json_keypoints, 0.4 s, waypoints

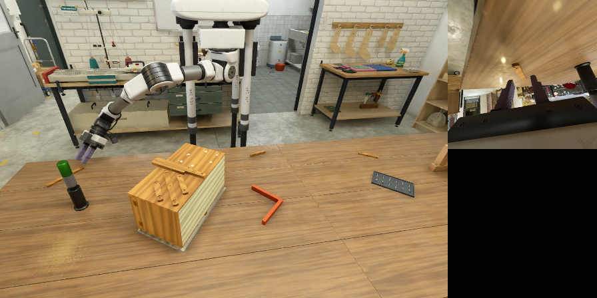R 444 -645 809, 58 -50 -65, 65 76 0, 34. Base. Camera 1328 -170 1380, -83 14 -54, 16 99 2
{"arm": {"points": [375.1, -585.3, 886.5, 426.7, -665.6, 808.8, 462.2, -624.6, 808.9]}, "base": [0.0, 0.0, 0.000]}

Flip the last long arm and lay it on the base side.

{"arm": {"points": [383.6, -602.9, 886.0, 435.1, -683.2, 808.3, 470.6, -642.2, 808.4]}, "base": [0.0, -0.3, 0.000]}
